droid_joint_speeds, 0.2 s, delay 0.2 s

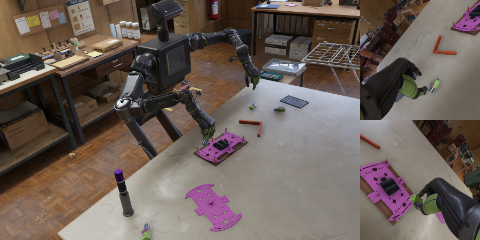R joints 54 61 -54 109 57 -71 32, 505 -282 898, -5 -3 -100, 98 18 -6, 4, tips 15 35 124, 15 63 125, 7 45 63, -10 43 56, -22 42 51. L joints 68 75 -73 123 63 -57 33, 444 268 912, 0 0 -100, -94 35 0, 22, tips 15 -21 125, 15 -72 126, 6 -43 74, -10 -40 66, -21 -39 59. Torso joints 391. Base. Camera 1262 -1291 1759, -58 63 -52, 77 63 -9

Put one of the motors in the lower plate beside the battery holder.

[0.16, -0.75, -0.13, -0.28, -0.52, -0.43, 0.62, 1.00, 0.000, 0.000, 0.000, 0.000, 0.000, 0.000, 0.000, 0.000, 0.000, 0.000, 0.000, 0.000, 0.000, 0.000, 0.000, 0.00, 0.00, 0.00, 0.01, 0.00, 0.00, 0.00, 0.77, 0.000, 0.000, 0.000, 0.000, 0.000, 0.000, 0.000, 0.000, 0.000, 0.000, 0.000, 0.000, 0.000, 0.000, 0.000, 0.000, 0.000, 0.000, 0.00]
